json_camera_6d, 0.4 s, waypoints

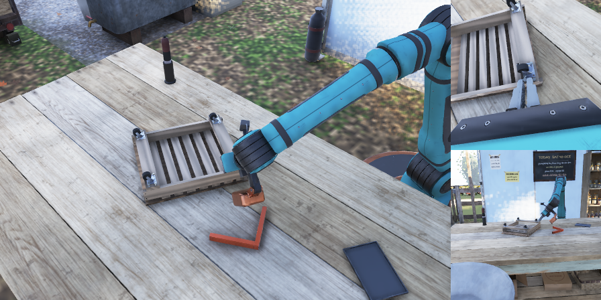R 31 41 1136, -16 17 97, 95 -23 20, 6. Base. Camera 889, -1 -73 -68
{"arm": {"position": [0.031, 0.041, 1.136], "rotation": [-0.254, -0.959, 0.122, 0.953, -0.227, 0.200], "gripper": 0.006}, "base": [0.000, 0.000, 0.000]}

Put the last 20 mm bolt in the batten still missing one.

{"arm": {"position": [0.031, 0.043, 1.137], "rotation": [-0.254, -0.959, 0.122, 0.953, -0.228, 0.199], "gripper": 0.004}, "base": [0.000, 0.000, 0.000]}
